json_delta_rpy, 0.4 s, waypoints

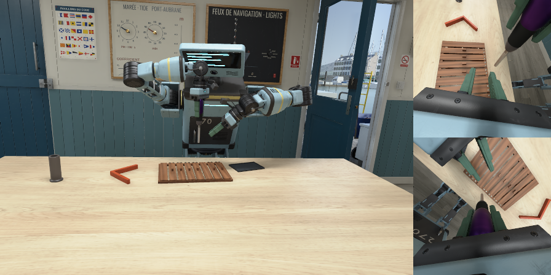R 394 -101 1012, 0 0 -100, 87 -50 0, 34. L 452 -42 936, -13 -73 -67, -98 18 0, 30. Base. Camera 1620 -194 1194, -97 11 -23, 10 99 4

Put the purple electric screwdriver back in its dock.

{"right": {"position": {"x": -0.2, "y": -0.5, "z": 0.5}, "rotation": {"roll": 0.1, "pitch": 0.0, "yaw": 0.0}, "grip": 0.00}, "left": {"position": {"x": -0.1, "y": -0.5, "z": 0.0}, "rotation": {"roll": 0.0, "pitch": 0.0, "yaw": -0.1}}, "base": {"forward": 0.0, "left": -59.8, "turn_left": 0.0}}
